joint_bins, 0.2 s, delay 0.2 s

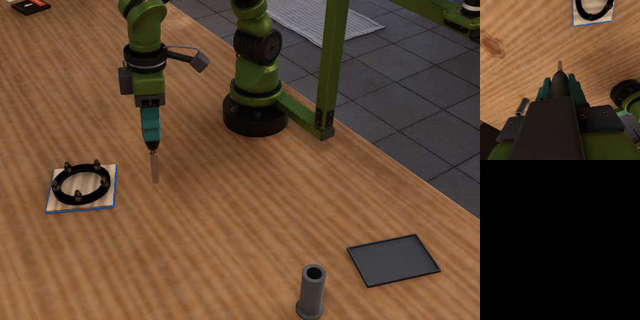R joints -13 17 19 88 -34 89 30, 375 199 242, 4 -1 -100, -38 -92 0, 34. Camera 685 932 802, -44 -64 -63, -83 56 0

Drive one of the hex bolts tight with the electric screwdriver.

142 131 117 123 130 134 123 0
